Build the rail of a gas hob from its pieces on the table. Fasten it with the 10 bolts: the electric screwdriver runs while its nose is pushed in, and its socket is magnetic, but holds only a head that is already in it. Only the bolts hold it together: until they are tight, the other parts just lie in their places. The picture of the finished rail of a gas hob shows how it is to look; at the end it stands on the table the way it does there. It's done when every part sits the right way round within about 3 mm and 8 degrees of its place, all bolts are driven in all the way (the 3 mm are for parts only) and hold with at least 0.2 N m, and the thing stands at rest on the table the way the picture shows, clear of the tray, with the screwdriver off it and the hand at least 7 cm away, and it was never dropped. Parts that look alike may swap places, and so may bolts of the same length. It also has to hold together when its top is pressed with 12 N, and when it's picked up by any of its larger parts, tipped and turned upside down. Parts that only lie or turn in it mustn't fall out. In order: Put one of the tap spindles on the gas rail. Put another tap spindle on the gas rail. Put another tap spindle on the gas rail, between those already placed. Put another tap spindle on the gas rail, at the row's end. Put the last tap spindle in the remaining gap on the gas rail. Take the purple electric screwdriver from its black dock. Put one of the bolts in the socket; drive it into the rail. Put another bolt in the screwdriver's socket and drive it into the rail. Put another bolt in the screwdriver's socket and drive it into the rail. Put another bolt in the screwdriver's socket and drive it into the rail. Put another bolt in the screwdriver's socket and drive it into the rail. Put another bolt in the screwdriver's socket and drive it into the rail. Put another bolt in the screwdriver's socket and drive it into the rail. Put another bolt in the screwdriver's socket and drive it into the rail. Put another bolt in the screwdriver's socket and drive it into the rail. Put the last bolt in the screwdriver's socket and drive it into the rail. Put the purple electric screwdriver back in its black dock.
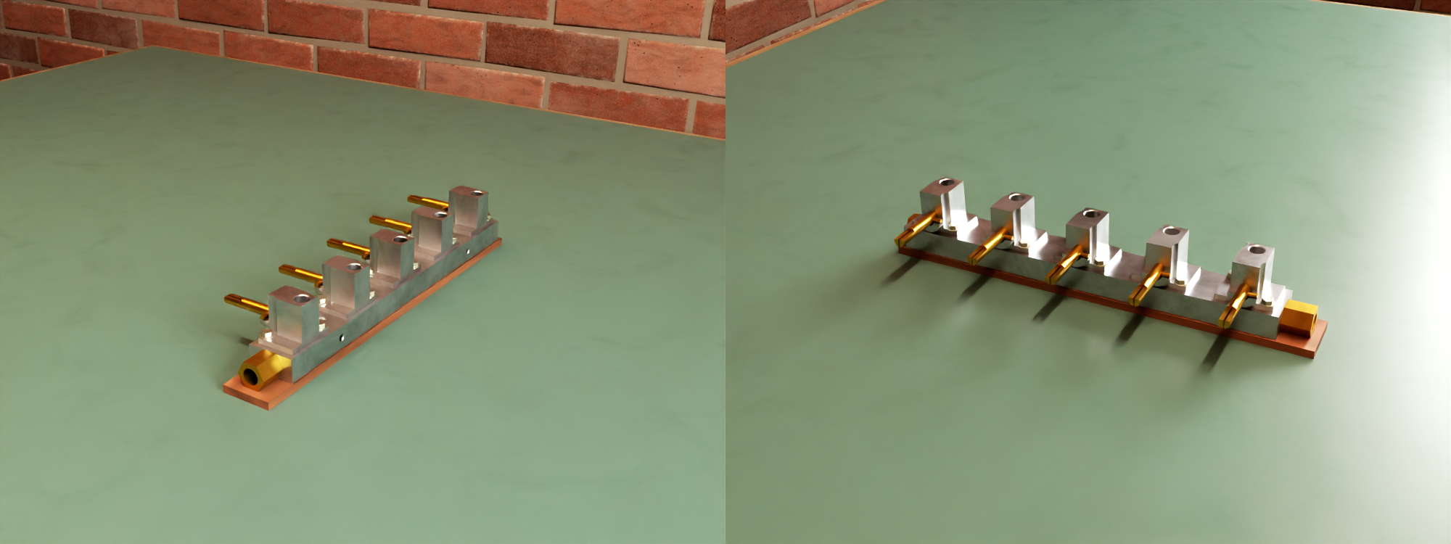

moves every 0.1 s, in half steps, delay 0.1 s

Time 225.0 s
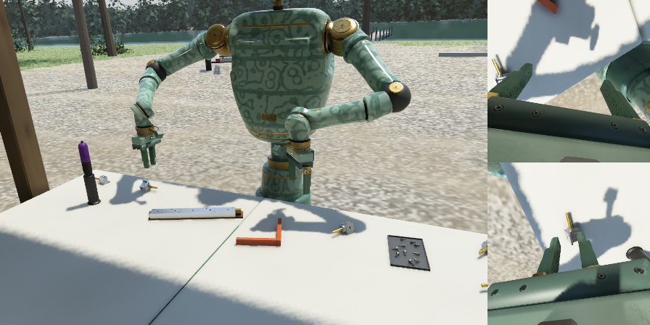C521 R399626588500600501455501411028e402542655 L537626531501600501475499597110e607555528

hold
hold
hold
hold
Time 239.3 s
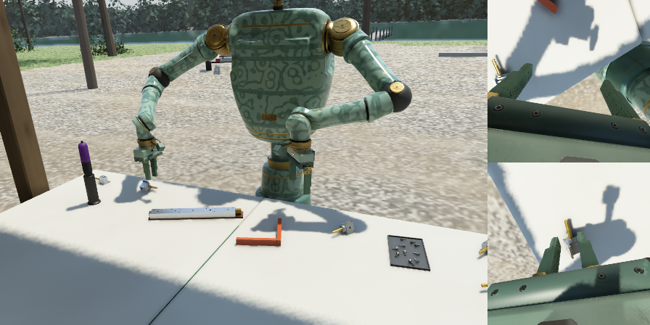C521 R399640588501600500455500411028e405551652 L537626531500600501475499597110e608555529

R503534501
R501522502
R498514501
R500508500
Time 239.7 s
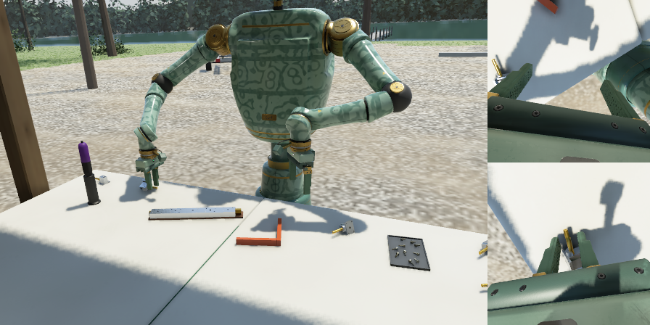C521 R400649588500600500455500411028e408556650 L537626531500600501475499597110e608555529

hold
R500502500
R500500500
R500498500500500500472
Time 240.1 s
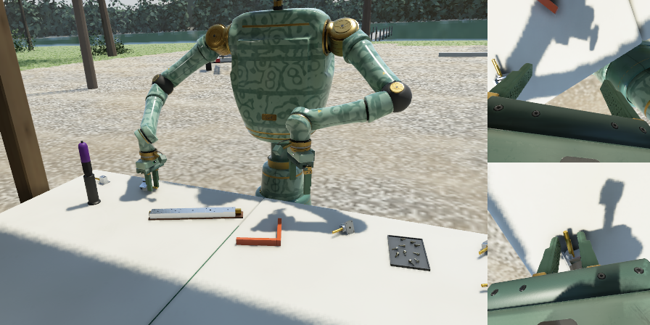C521 R400650588500600500455500411028e408556649 L537626531500600501475499597110e608555529

hold
hold
hold
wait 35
R500494500 L498492501503498501460
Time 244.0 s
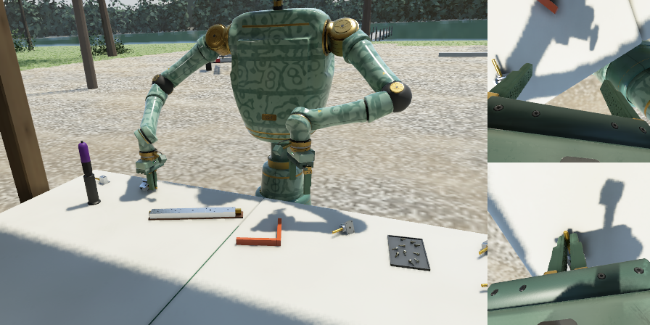C521 R400650588500600500455500411007e408556649 L537626531500600501475499597110e608555529

R500482500 L492470501509498503460
R509464495496498499500 L476450497519496506460
R534446482485490494500 L453438492528492508466
R558440470475482489500 L433434488533492510500
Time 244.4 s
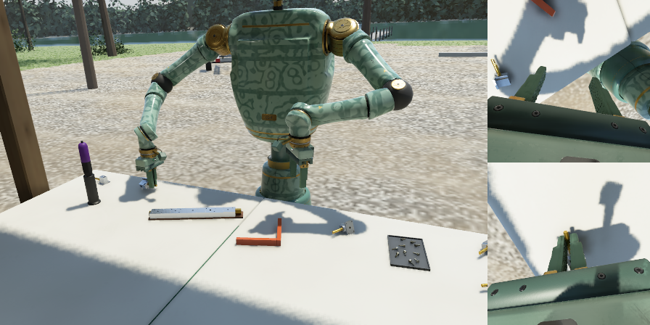C521 R400646587500600498456499410007e407554651 L534621531497600509473491596066e607552527

R576448462471480489500 L421438484535492511500
R585458457471480489500 L416446481535490510500
R590464453469478489500 L410454481537490509500
R591468451470478491500 L406460485537492509500
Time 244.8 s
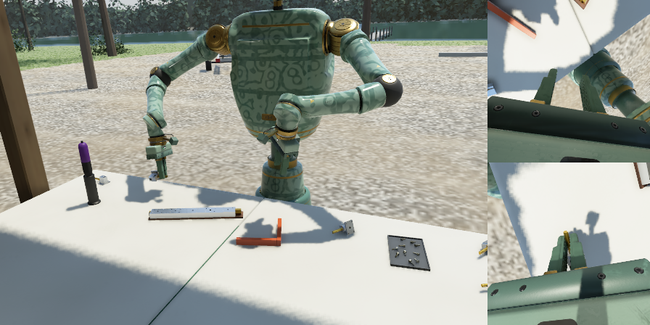C521 R415635579509597480468483407007e405549656 L518607528489594533468465588037e596548521

R593470450468478494500 L404468490535492510500
R594472452468480494500 L407480499532492508500
R592472453468480494500 L422498513530494507500
R592472455467480496500 L444510521523494505500
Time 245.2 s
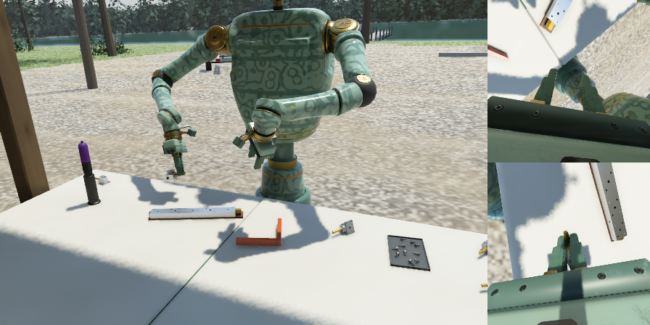C521 R435628569519590460482463409007e407553656 L498601525481581556466441574037e576548520

R592472455468480498500 L470518523514496504500
R592474455466482501500 L489520518507498502500
R594474454466484501500 L496514512
R592474455466484501500e548556493 L498506507
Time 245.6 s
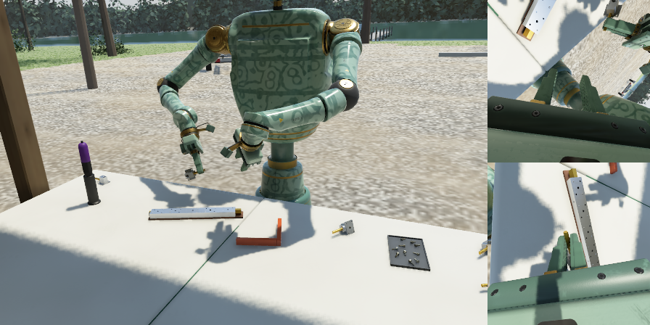C521 R455623559527578443494442418007e413562655 L489604529478572565466431564037e567551523

R592474455465484501500
R591474455465486501500
R593474457465486501500
R587476459465488503500
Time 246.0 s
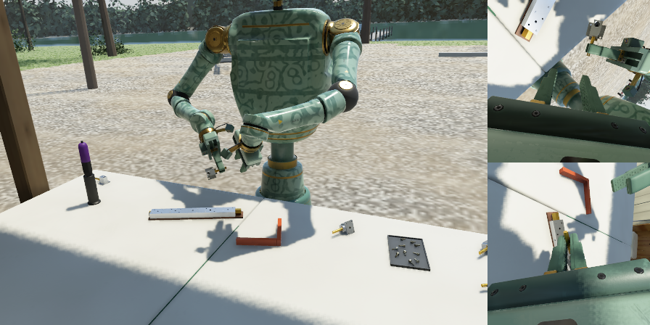C521 R475617548534561429503424436007e424574652 L489604530478572565466432564037e567552524

R577482464469492502500
R562484471475494502500
R546488481482496502500
R533492485487496500500
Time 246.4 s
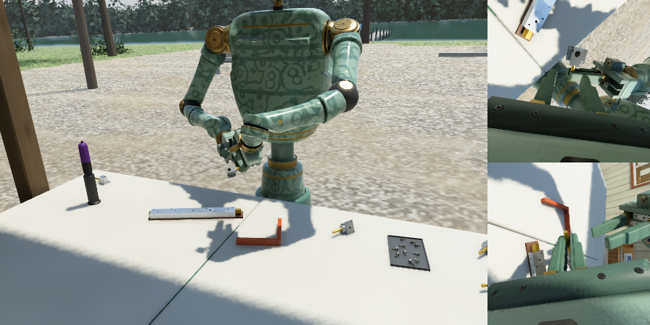C521 R492612540539545419509411455007e436582648 L489604530478573565466432565037e567552524

R520494491492498501500
R511496494494500502500
hold
hold
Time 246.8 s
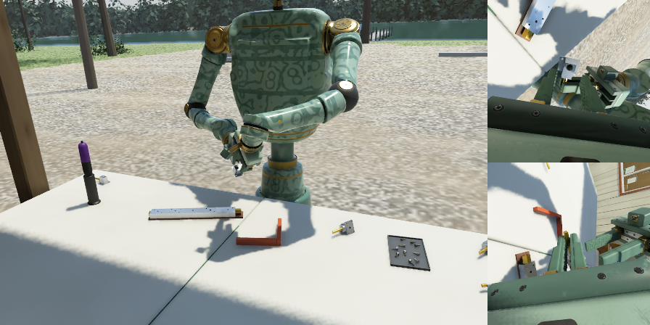C521 R497611538540539417510408462007e441585647 L489604530478573565466432565037e567552524

hold
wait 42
L501502502
L496510508
L494518515
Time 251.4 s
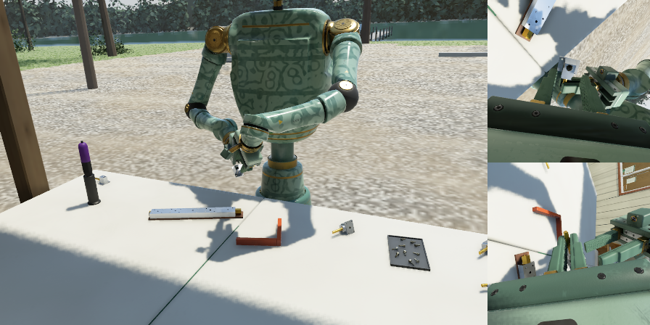C521 R497611538540539417510408462007e441585647 L489605530478573565466432565037e567552524

L494522519
L492522521
L494518519
L496514514
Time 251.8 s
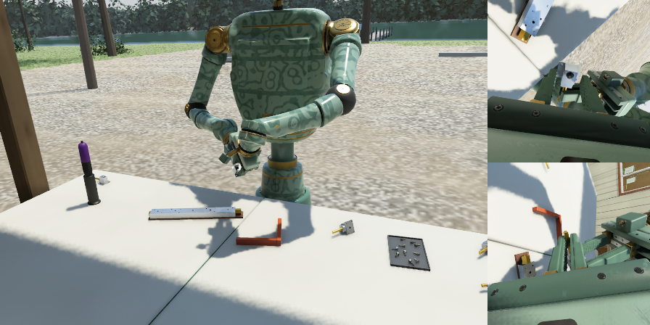C521 R497611538540539417510408462007e441585647 L487610534478573565466432565037e566555526

L497510509
L498506507
hold
L501500502
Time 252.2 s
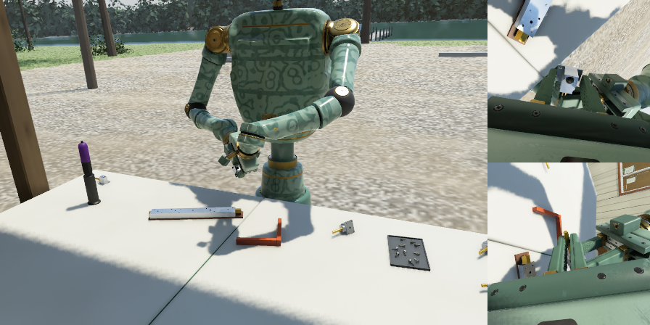C521 R497611538540539417510408462007e441585647 L487612536478573565466432565037e565556527

L501500502500502500462
hold
hold
hold
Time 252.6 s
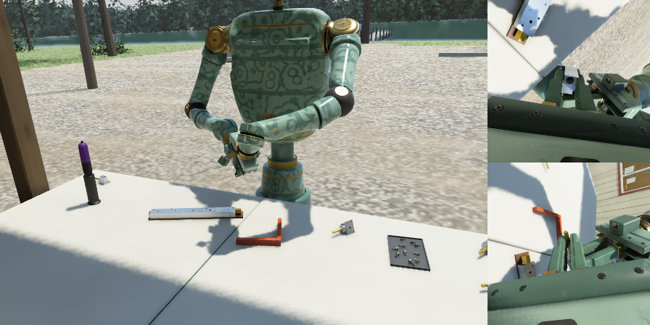C521 R497611538540539417510408462007e441585647 L487612536478573565467432565019e565556527

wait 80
R501500502500500500519
hold
hold
hold
R499498503
R496492512
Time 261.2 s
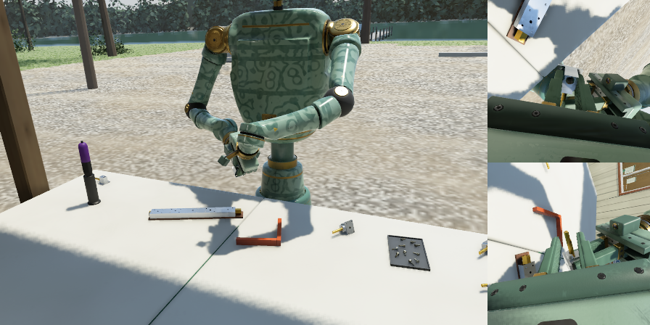C521 R497611538540539417510408462026e441585647 L487612536478573565467432565019e565556527

R484488528502500499500
R464486545509502501500
R442488555518506503512e459468547 L500500500498500501500
R424496557524510503500 L497504499493506504500
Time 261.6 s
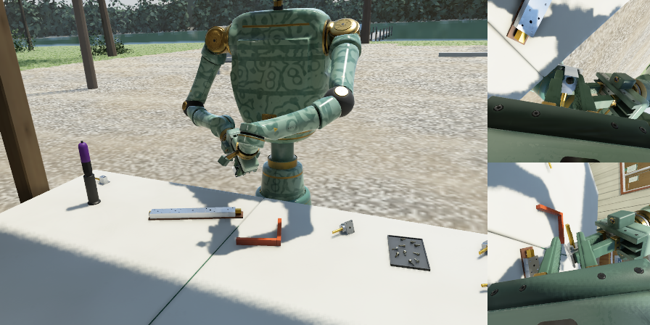C521 R493609544539542418510409459026e436582652 L487612536478573565467432565019e565556527

R412504552526510502500 L496506499489514510500
R406510548526512502500 L493510498485520513500
R401512545528512503500 L491512499482524514500
R401514545528514503500 L491512499482526514500
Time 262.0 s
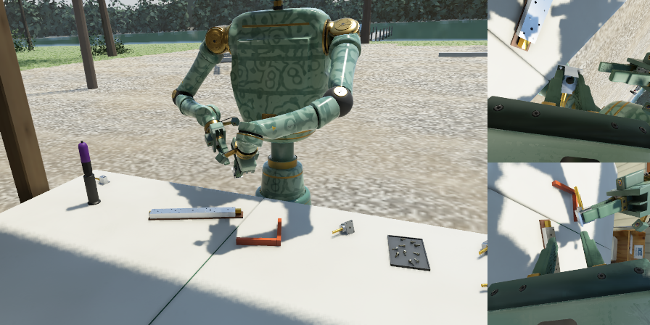C521 R475610555532557424508419442038e424571661 L486613536479576562477435572019e564557528

R401514543527514504500 L491510499482526516500
R402516543527514504500 L493512498482526514500
R401516543527516504500 L493512498482528514500
R401516543527516504500 L492512496482528514500
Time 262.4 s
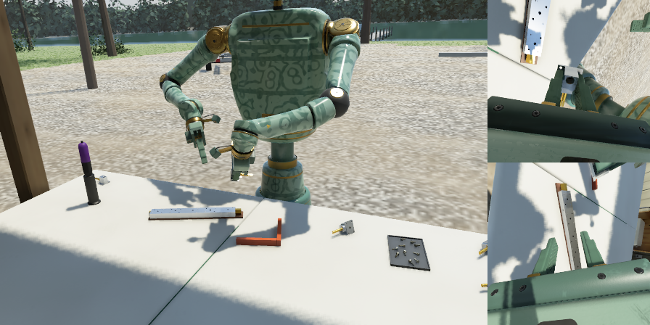C521 R453613565523572435503432427038e411555665 L484616536482582555500445583019e562557529

R400516541527516504500 L492512496481528513500
R400514541525518504500 L493510498483528512500
R400516541525518506500 L493510498483530512500
R401516539525518506500 L493512498482530510500
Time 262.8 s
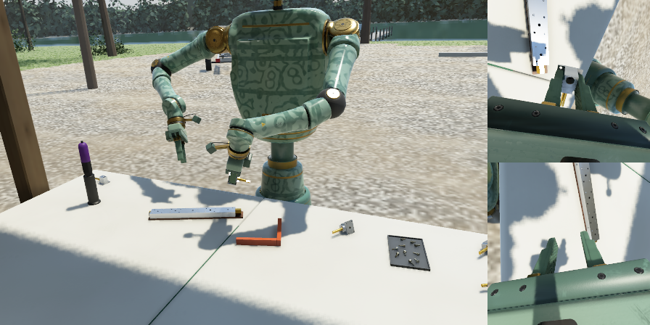C521 R432617574514584447494447415038e404541666 L482619535484587547523457587019e560558530

R401518539523518507500 L493512498482530510500
R402518541523518507500 L492512496484530509500
R404516540523520507500 L492512496484530509500
R403516538521520508500 L493512498484530509500
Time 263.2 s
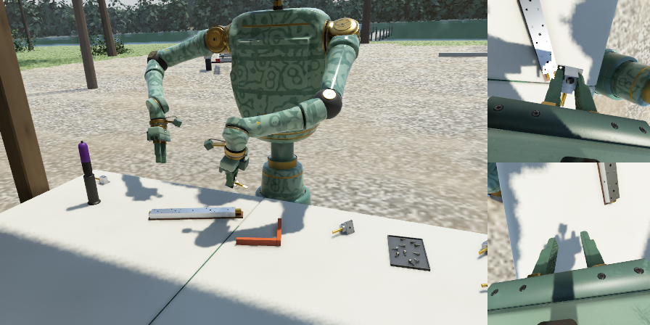C521 R410621583503592462484463409038e402533666 L481622535487591539546471584019e557559532

R401516539522520510500 L494512500484530508500
R402518541522518510500 L493512498485530507500
R402520541523518511500 L495512497485532507500
R404522540521518512500 L495512497485532505500
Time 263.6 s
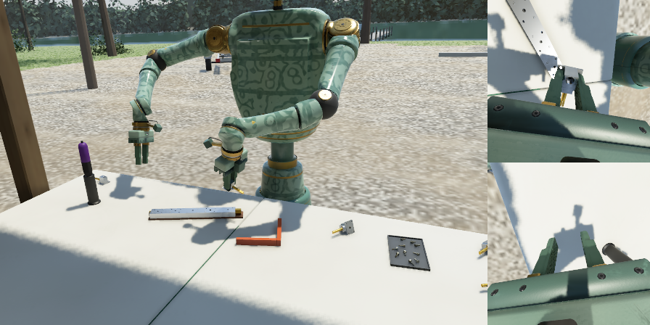C521 R388624591494597478472477407038e401533665 L479625534490595531566484573019e554559533

R405522538521520512500 L495512497485532505500
R404524540521520514500 L494512496484532503500
R403524538522518516500 L495512497486532502500
R402528541522516516500 L495512497486534502500
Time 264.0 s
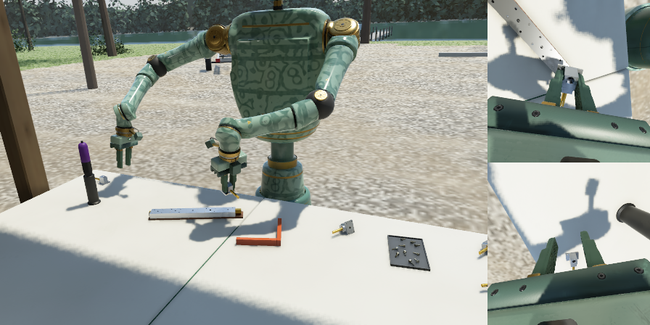C521 R367629600484599495460489409038e402539661 L478628533493597522583494556019e552559535

R408530539520516517500 L497514497486534502500
R422534532518514515500 L497514497488532502500
R443534525513512513500 L497512499487532500500
R465530516509508510500 L499512496487534498500
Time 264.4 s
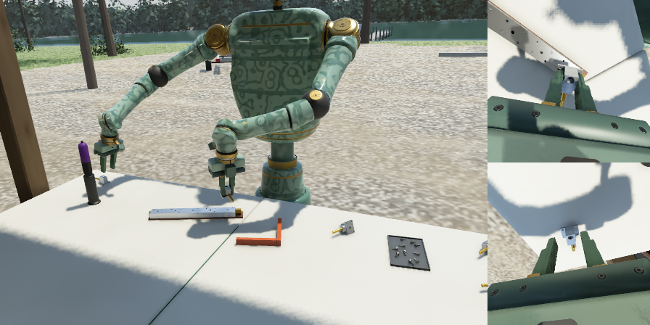C521 R348636608475596512450498413038e404549650 L477631533496599514594500534019e549560537

R484522508 L499512496487534498500
R492514503 L499512498487532500500
R497506503501500504500 L501516497487530500500
R500502500 L501520497491522499500
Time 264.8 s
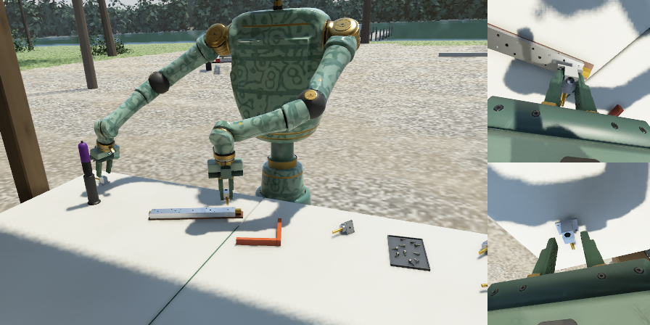C521 R342641611472594517447500415038e406553643 L477634532499600505600501509019e546560539

L500524500495512497500
L498524501497506499500
L500520500
L503514501
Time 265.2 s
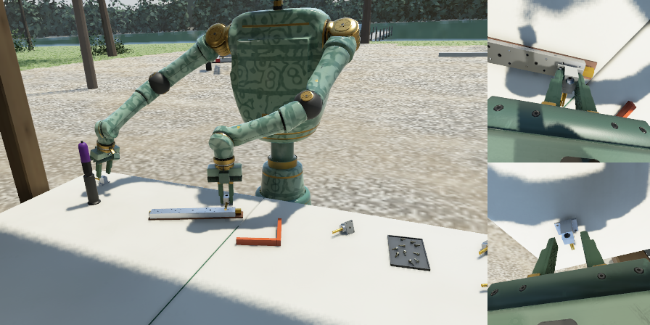C521 R342642611471594518447500415038e406554643 L477639532500600500600500498019e544561541

L503508501
hold
L500500500
hold
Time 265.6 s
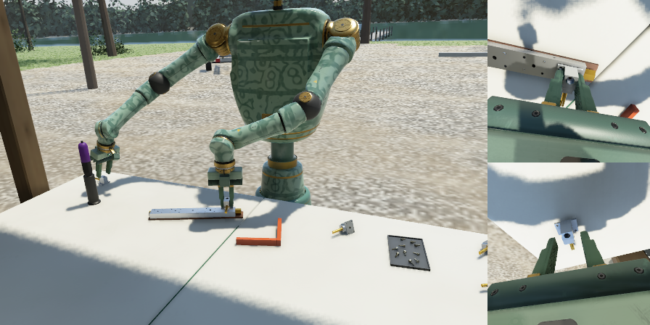C521 R342642611471594518447500415038e406554643 L477642532500600500600500497019e544562543

hold
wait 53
R499506503 L502500499
R498518507 L503506501
R496526508 L503508501
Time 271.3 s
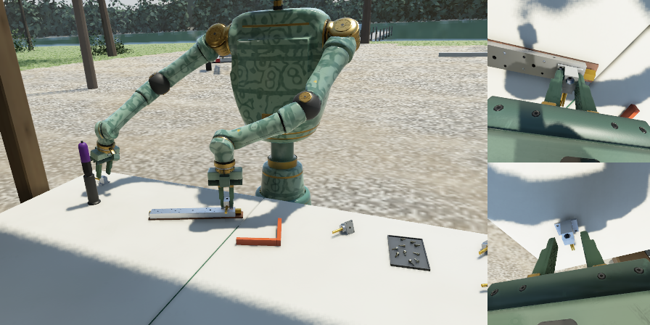C521 R342643611471594518447500415038e406554642 L477642532500600500600500497019e544562543

R494526506500498500500
R493520504 L502502499
R495514504500500500500
R496508501
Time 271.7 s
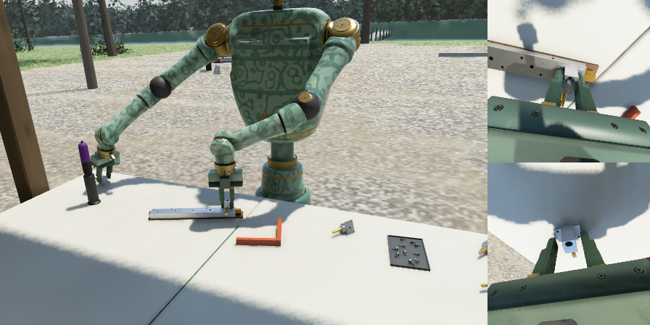C521 R341648612471594518448500415038e408557637 L477643532500600500600500497019e543562543

R498504501 L501500502
R501502502500500500462
L501502502
hold
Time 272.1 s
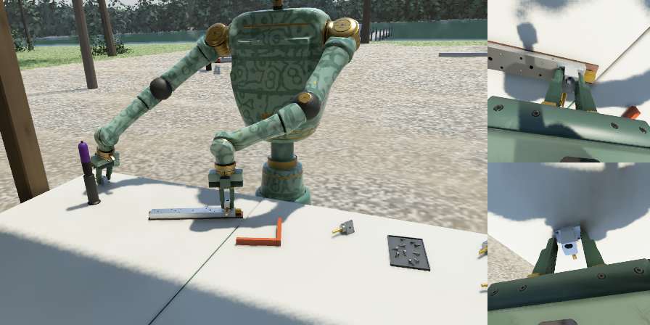C521 R340649613471594518448500415024e409558634 L477643532500600500600500497019e543562543

L500502500
R500498500
hold
hold
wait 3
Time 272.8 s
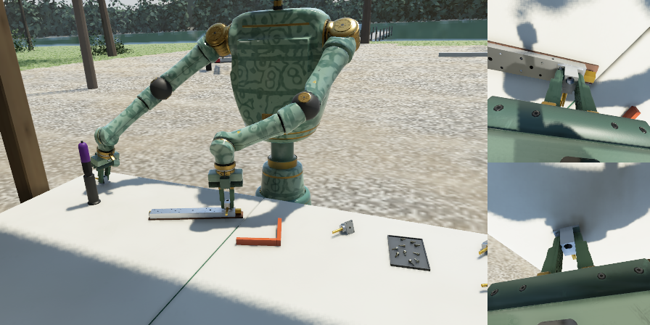C521 R340649613471594518447500415019e409558634 L477644532501600500600499497019e543562543

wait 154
L501502502500500500515
hold
hold
hold
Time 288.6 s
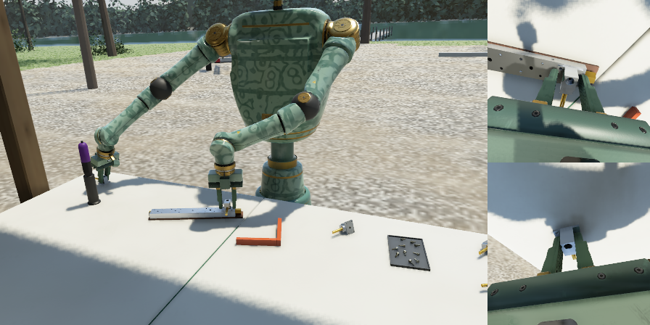C521 R340649613471594518447500415019e409558634 L477644532501600500600499497034e543562544

R500494500 L502494499
R502480499 L502482499
R504468499500494500500 L502466499500498500500
R511460494500480494500 L507450496500492500500
R522458489501470489500 L518440486500484500500
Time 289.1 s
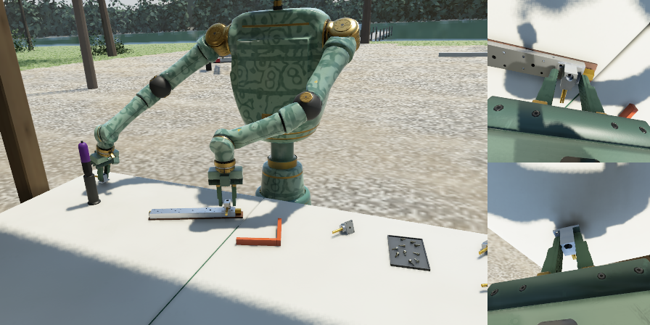C521 R341646612471594517449500414019e407556639 L477640532501600500600499498034e545561541

R532462483501464489500 L543444471500474500500
R542470480499462490500 L562454458500468500494e569484448
R545476477499464490500 L574466450500466500500
R545480477499464492500 L577476447502466499500
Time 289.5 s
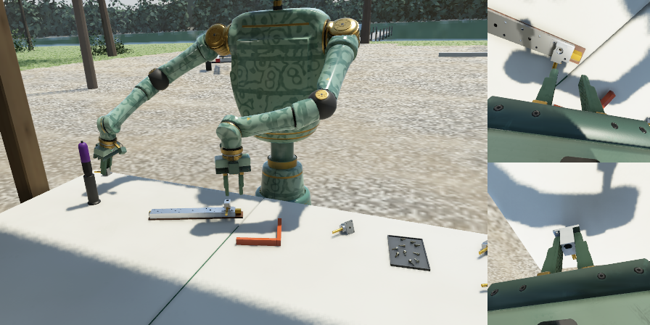C521 R347638609474596511472503404019e404550650 L485628526500600499599500515030e556559532

R545482477499462492500 L579482446502466499500
R547484476499462492500 L579486446500466500500
R546486474499462492500 L581488446500466500500
R546488474498462494500 L582490448502466499500
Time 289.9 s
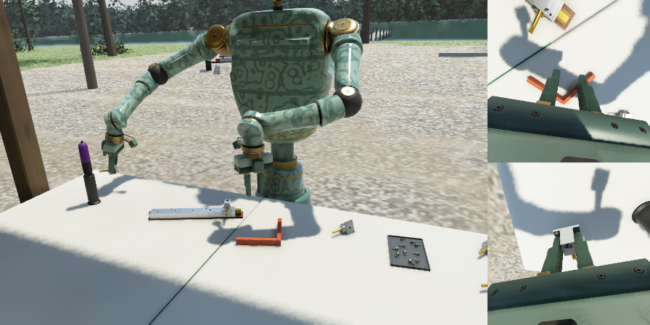C521 R357634604477597504500504400019e403545656 L502624515500600499592500540028e573556525

R547488476498462494500 L580492448502466499500
R547488476498464494500 L575494452500468500500
R547490476497464497500 L562496458500474500500
R547492476497462497500 L547496470500480500500
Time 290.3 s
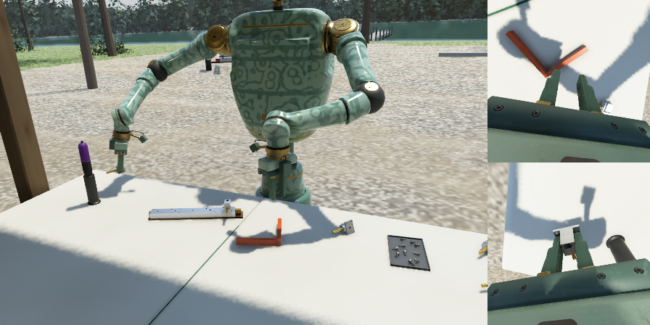C521 R366632599481598498525503403019e402542658 L517622504500600500581500559028e588553523

R546492474497462497500 L533496479500486500500
R546490474497464497500 L519498487500492500500
R547490476496462499500 L508500493499496498500
R547492476496462499500
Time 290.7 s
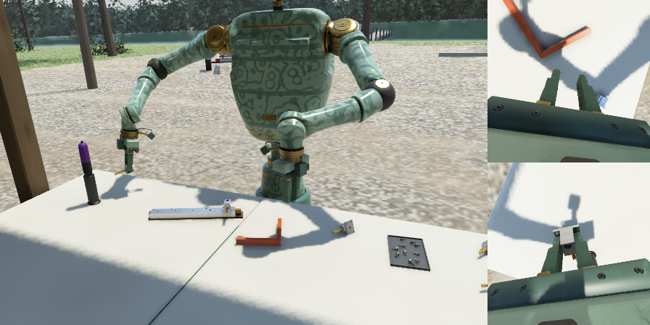C521 R377630592485598490554500416019e402541660 L526622498499600500571501570028e593552523

R548492474496462499500
R548492474496462499500
R549492475494464502500
R547492476494464502500
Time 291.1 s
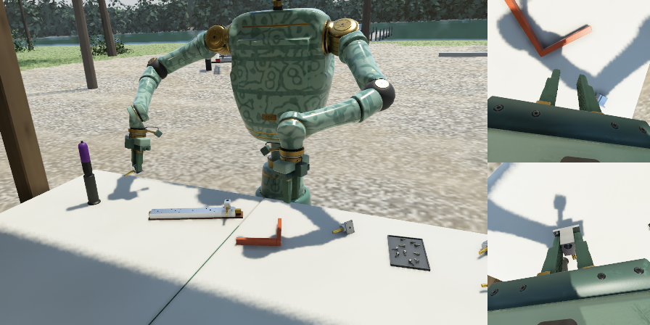C521 R388629587489598483576497435019e402541660 L526622498500600500571500571028e593552523

R547492476494462502500
R549494475492462503500
R547494476492464503500
R546492474493464504500
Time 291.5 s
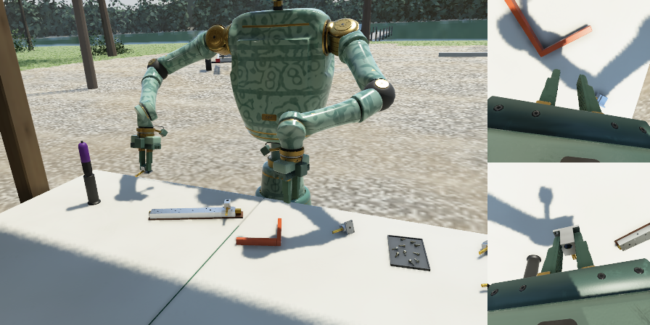C521 R398627581493597476591497459019e402542660 L526622498500600500571500571028e593552523

R546492474493464504500
R545494477493466504500
R538494481493472504500
R529494486493478504500
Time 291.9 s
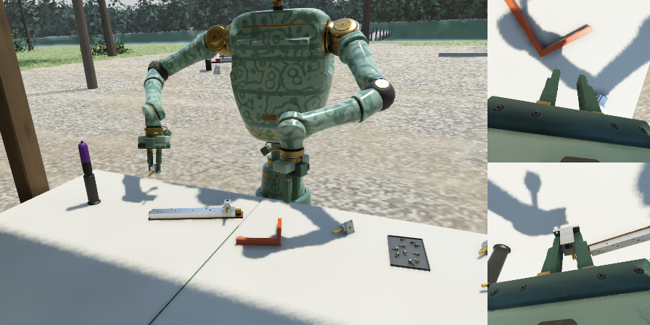C521 R408626576497595470599499485019e403544659 L526622498500600500571500570028e593552523

R520496491494486502500
R513498494498492501500
R505498496
R502498499
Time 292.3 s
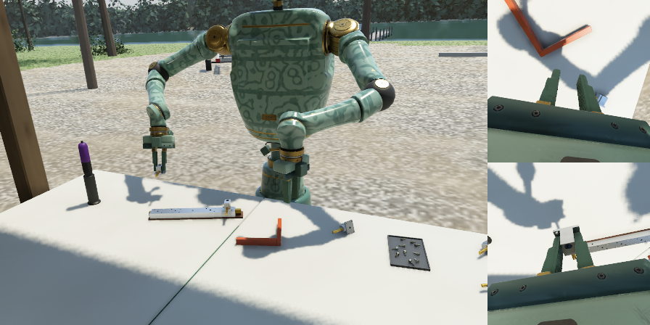C521 R413625574499594466600500497019e403545658 L526622498500600500571500570028e593552523

hold
hold
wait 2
B501501500
B505506500
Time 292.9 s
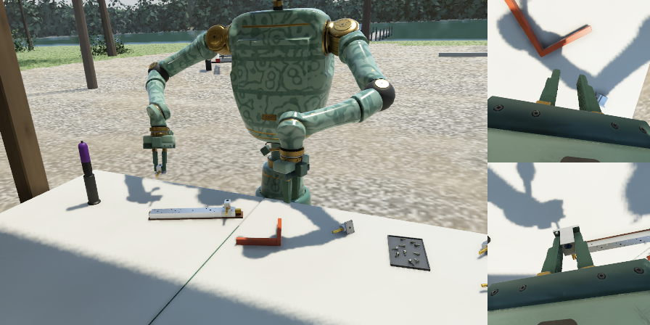C521 R413625574499594466600500497019e403545658 L526622498500600500571500570028e593552523

B510512500
B515517500
B519522500
B523527500
